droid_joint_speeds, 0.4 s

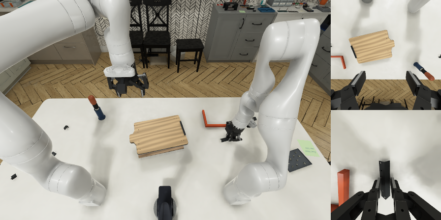R joints 5 33 22 134 -40 19 -24, 355 -389 790, 0 0 -100, -97 -23 0, 22. L joints 12 6 -24 84 3 90 143, 352 133 1157, 0 0 -100, 0 100 0, 85. Camera -84 -1 1581, 63 -1 -77, -1 -100 0

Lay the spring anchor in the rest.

[-0.18, -0.28, -0.02, 0.04, 0.19, 0.08, 0.35, 0.75, 0.20, 0.05, -0.12, 0.24, 0.04, -0.49, -0.37, 0.14]
